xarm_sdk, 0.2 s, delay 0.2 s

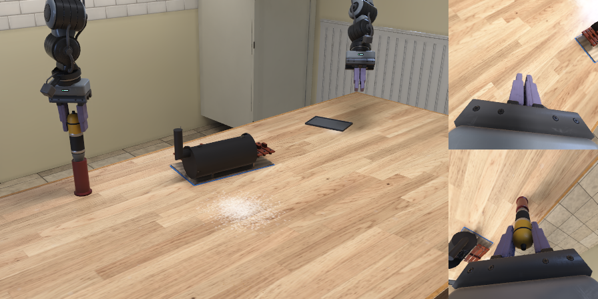R 198 -665 193, -7 7 -99, -70 -71 0, 35. L 409 250 173, 42 -48 -77, -76 -65 -1, 8. Base. Camera 1435 -1183 647, -71 59 -38, 64 77 -1
right.set_servo_cartesian([197.9, -664.7, 193.0, -180.0, 5.8, -44.8])
right.set_gripper_position(320)
left.set_servo_cartesian([408.9, 249.6, 173.3, -179.1, -39.2, -50.4])
left.set_gripper_position(68)
base.move(0.0, 0.0, 0.0)

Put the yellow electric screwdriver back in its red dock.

right.set_servo_cartesian([197.0, -664.4, 192.0, -180.2, 6.3, -44.8])
right.set_gripper_position(564)
left.set_servo_cartesian([408.7, 249.7, 173.3, -179.1, -39.2, -50.4])
left.set_gripper_position(79)
base.move(0.0, 0.1, 0.0)
